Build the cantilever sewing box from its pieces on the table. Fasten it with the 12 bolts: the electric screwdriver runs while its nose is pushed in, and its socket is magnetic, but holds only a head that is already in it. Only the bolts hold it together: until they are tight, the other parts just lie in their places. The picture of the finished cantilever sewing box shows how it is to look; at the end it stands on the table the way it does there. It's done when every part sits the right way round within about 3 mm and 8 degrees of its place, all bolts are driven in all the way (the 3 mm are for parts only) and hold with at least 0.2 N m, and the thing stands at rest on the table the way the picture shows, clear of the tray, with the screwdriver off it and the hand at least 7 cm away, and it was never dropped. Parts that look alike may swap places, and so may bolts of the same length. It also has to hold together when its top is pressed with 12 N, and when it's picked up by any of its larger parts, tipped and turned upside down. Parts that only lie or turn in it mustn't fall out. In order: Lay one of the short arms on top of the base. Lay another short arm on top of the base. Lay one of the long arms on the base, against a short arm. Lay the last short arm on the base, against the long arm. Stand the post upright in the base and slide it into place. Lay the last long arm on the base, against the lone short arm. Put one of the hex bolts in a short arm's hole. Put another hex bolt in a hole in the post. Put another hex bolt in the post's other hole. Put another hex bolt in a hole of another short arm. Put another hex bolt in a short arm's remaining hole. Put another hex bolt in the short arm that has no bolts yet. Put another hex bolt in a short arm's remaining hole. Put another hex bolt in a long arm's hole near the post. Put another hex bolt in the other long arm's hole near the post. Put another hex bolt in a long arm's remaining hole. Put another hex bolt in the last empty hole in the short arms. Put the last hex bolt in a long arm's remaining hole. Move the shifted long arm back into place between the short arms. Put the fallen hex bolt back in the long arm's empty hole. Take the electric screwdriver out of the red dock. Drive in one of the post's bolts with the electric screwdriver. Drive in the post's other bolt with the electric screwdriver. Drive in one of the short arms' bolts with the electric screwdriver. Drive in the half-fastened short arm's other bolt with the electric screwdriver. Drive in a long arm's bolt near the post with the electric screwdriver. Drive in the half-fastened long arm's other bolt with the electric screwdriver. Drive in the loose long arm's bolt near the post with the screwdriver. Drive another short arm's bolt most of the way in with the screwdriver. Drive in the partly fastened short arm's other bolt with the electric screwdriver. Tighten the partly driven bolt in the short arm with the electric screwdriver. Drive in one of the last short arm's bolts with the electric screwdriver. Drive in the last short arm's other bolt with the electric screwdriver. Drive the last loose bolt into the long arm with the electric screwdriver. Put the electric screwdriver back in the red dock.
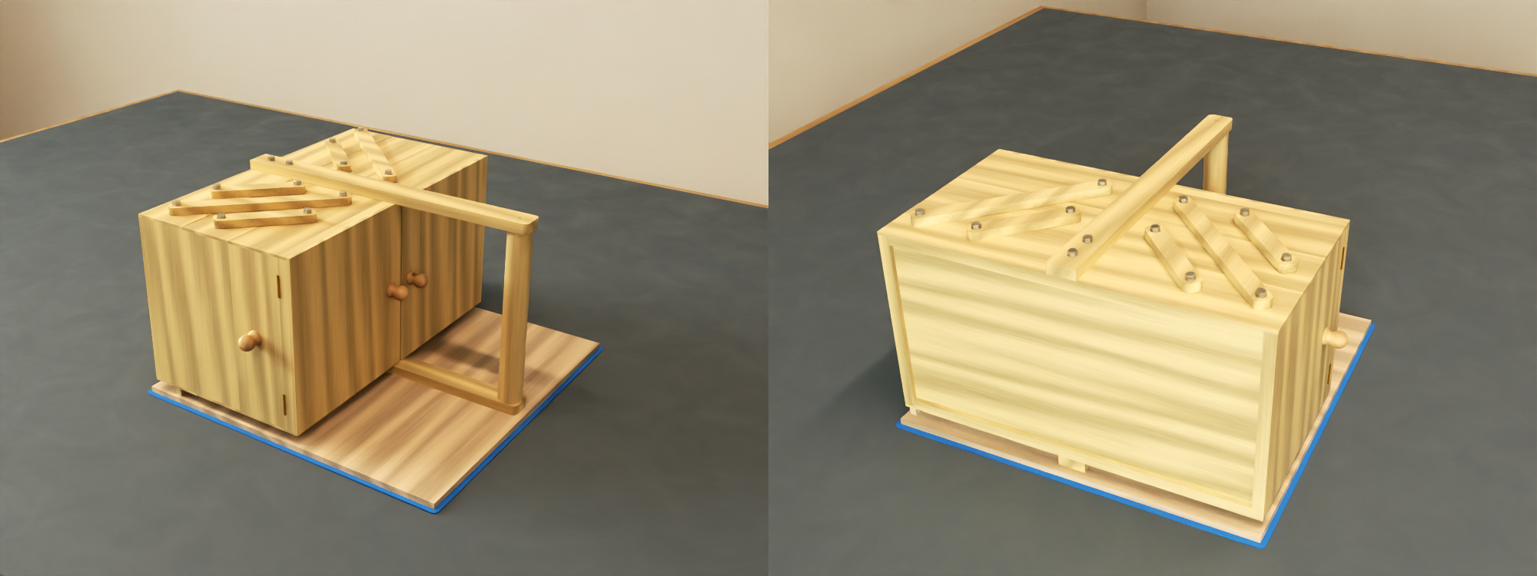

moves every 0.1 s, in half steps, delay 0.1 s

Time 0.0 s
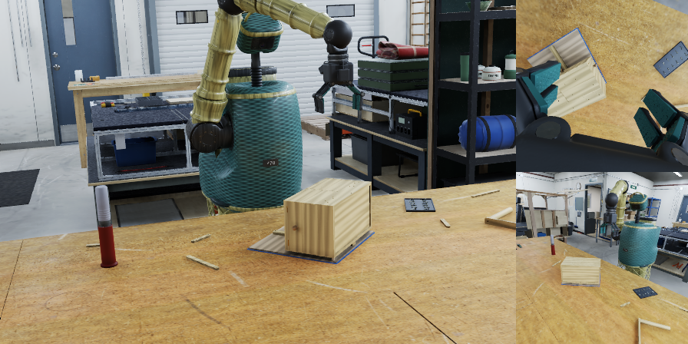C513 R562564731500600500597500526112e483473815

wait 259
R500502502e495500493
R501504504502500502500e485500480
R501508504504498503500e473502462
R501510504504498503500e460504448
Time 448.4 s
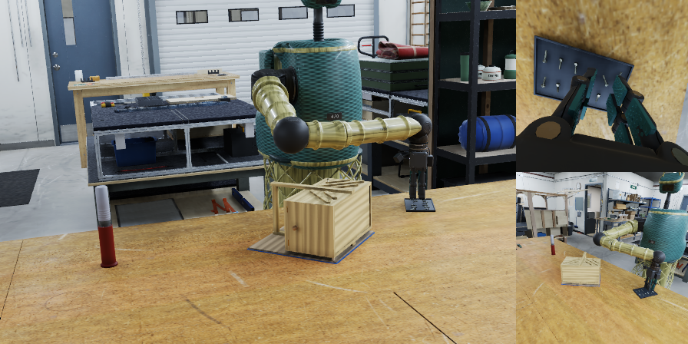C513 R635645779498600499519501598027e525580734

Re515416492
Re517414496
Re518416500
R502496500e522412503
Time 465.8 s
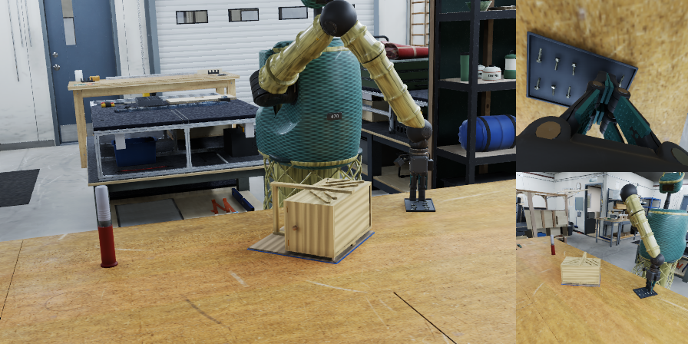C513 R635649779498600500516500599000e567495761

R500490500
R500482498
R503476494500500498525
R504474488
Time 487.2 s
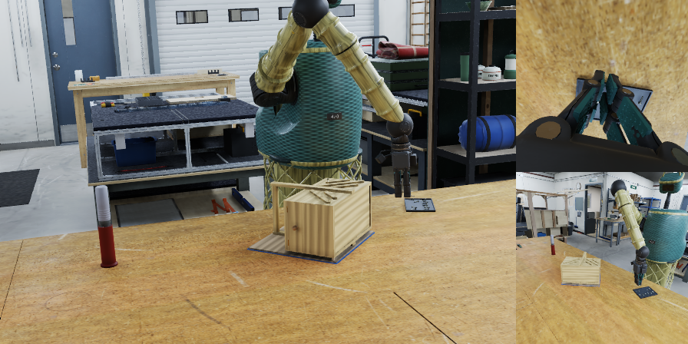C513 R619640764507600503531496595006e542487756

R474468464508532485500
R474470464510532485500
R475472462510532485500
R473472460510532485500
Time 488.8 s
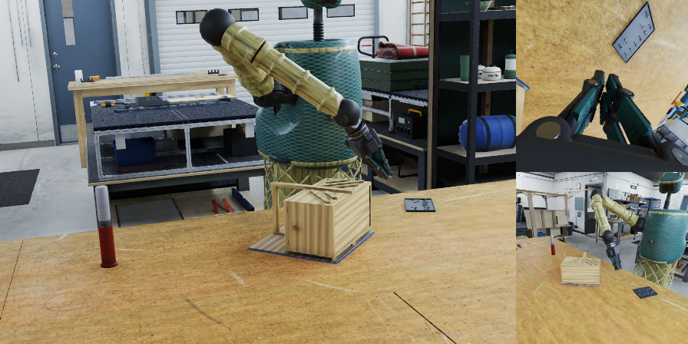C513 R596614732553584512581446523006e469498752

R474466466524526487500
R474466466524526487500
R474466464524526487500
R476470465526524489500
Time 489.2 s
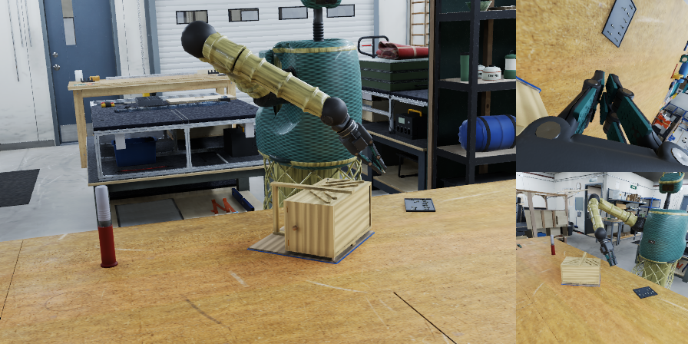C513 R590606724563577514578437497006e455507755

R479472463526522489500
R479476461526522487500
R477482461528522488500
R473486462528522490500
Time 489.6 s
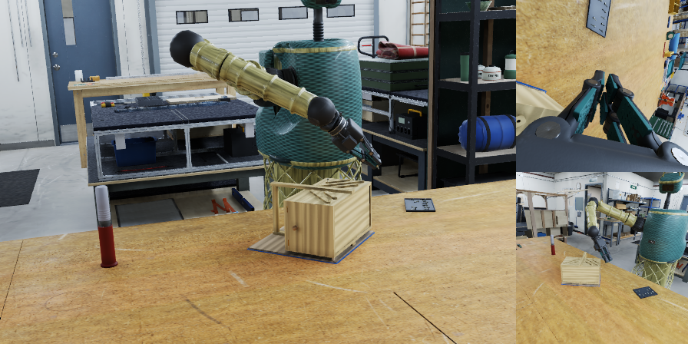C513 R585600716571568516569434471006e445514757

R472490464528522490500
R476494467530520490500
R474496464530520488500
R472498466530518488500
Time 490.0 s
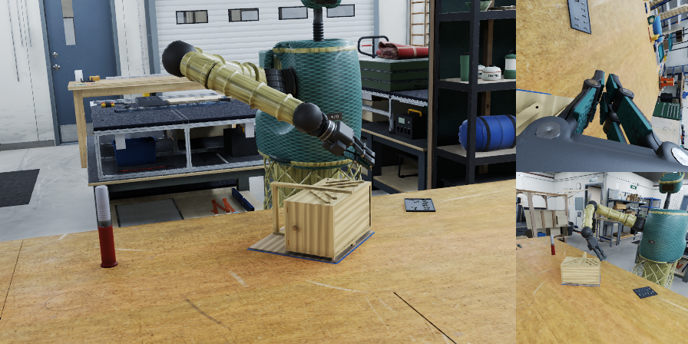C513 R579598708579558518558438447006e439521758

R472496466530518490500
R474494464532516490500
R476494465532516490500e486536500
R475496462532516490500
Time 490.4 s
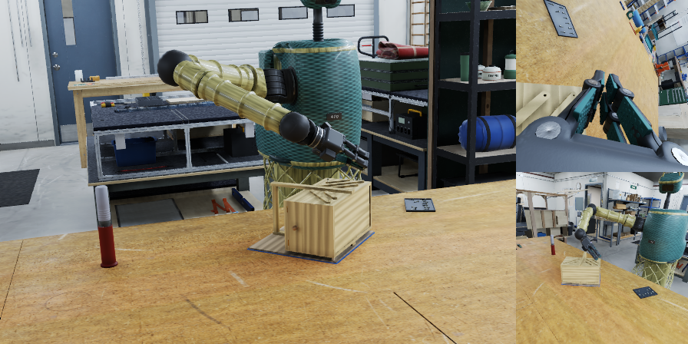C513 R573597701586548519545448427006e435528759

R473496462534514490500
R474496464534512488500
R476498465534512490500
R475496462534512490500
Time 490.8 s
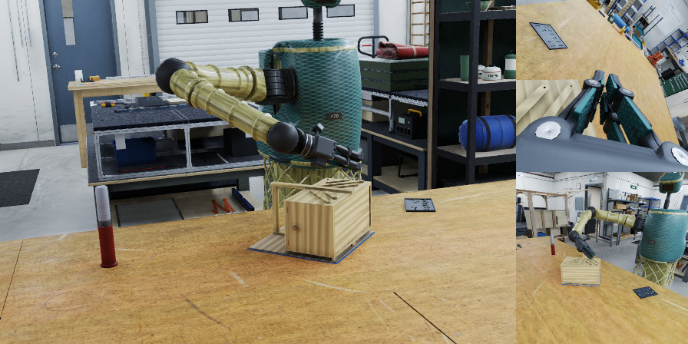C513 R567596693591536521534466412006e433535759

R475496460534510490500
R475496462534508490500
R478500467529508492500
R482502471525508493500
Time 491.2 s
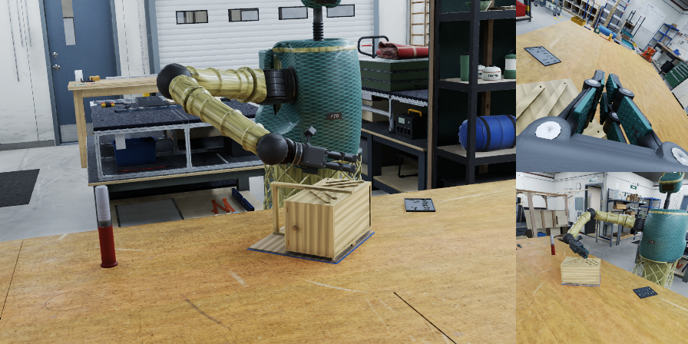C513 R562596684595524522525487404006e434539758

R487506478521506495500
R492510485515502496500
R495510491508502497500
R496508497
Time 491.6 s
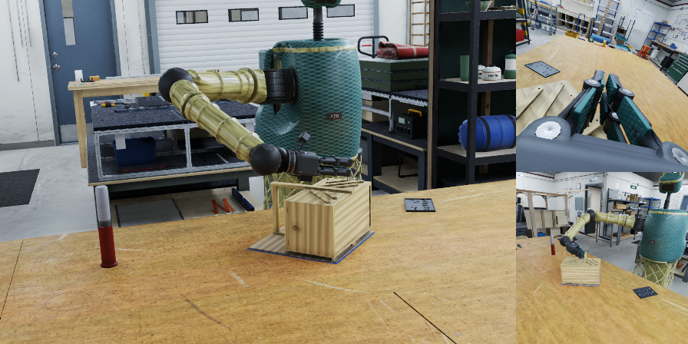C513 R558597679596517521521501402006e435542756

R498504502
R500502502500500500500
R502500502
hold
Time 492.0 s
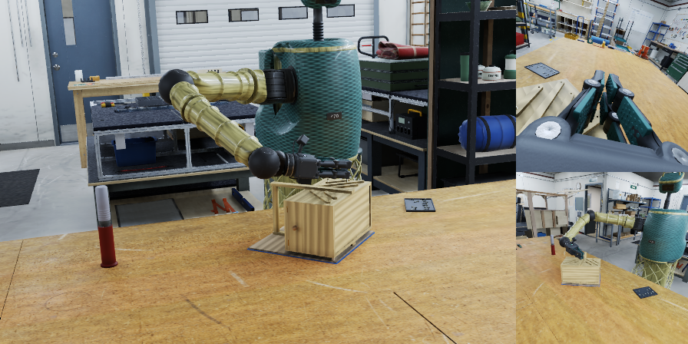C513 R558598679596516521521503402006e435543756

hold
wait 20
R502502498
R505508495
R505514491
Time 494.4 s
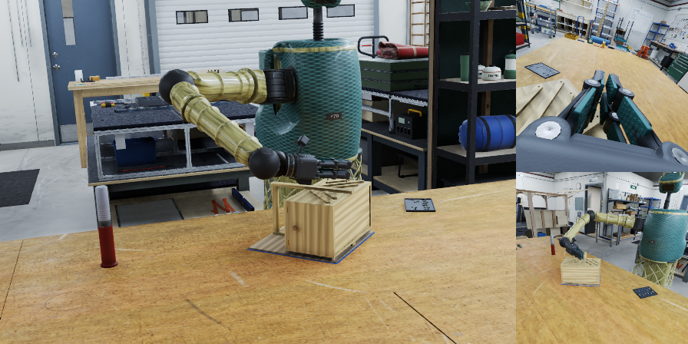C513 R558599679596516521521503402006e435543756

R503518490
R503514494e504516497
R502510498
R500506500
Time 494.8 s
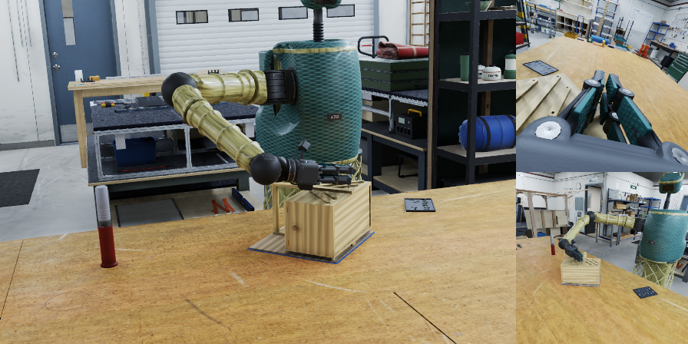C513 R558602677596516521521503402006e437545754

hold
R502500502
hold
hold
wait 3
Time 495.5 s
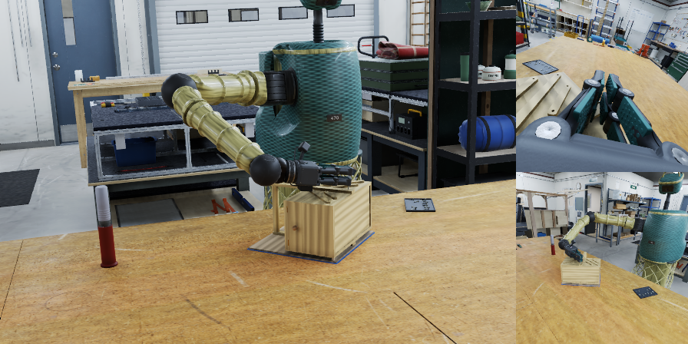C513 R558603677596516521521503402006e437546754

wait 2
R502502500
hold
R502502502
R500502502
R500502500
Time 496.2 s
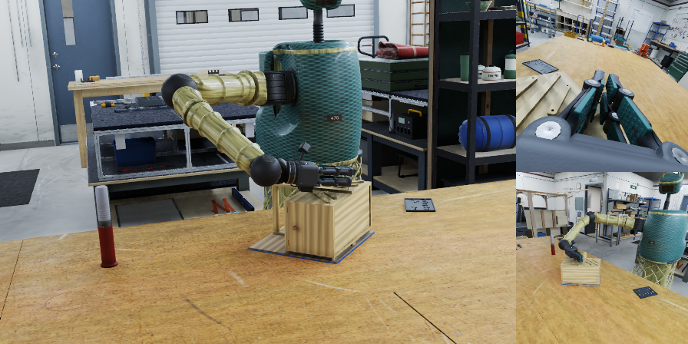C513 R558603677596516521521503402006e437546754

R502502500
R502502500
R502502502
hold
